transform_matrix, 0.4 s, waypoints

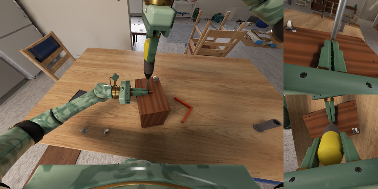R 441 -24 392, -1 9 -100, 99 13 0, 37. L 441 -17 194, 4 -100 -3, -100 -4 0, 2. Base. Head 0 54. Camera 156 0 562, 59 0 -81, 0 -100 0
right matrix: -0.131 0.991 -0.013 0.441 0.987 0.132 0.090 -0.024 0.091 -0.001 -0.996 0.392; gripper: 0.037
left matrix: 0.002 -0.999 0.043 0.441 -0.026 -0.043 -0.999 -0.017 1.000 0.001 -0.026 0.194; gripper: 0.002
base: 0.000 0.000 0.000
head: 0.000 0.941

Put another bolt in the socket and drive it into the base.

right matrix: -0.130 0.991 -0.016 0.441 0.987 0.131 0.089 -0.023 0.090 -0.004 -0.996 0.387; gripper: 0.000
left matrix: 0.003 -0.999 0.042 0.441 -0.027 -0.042 -0.999 -0.017 1.000 0.002 -0.027 0.193; gripper: 0.004
base: 0.000 0.000 -0.001
head: 0.000 0.939
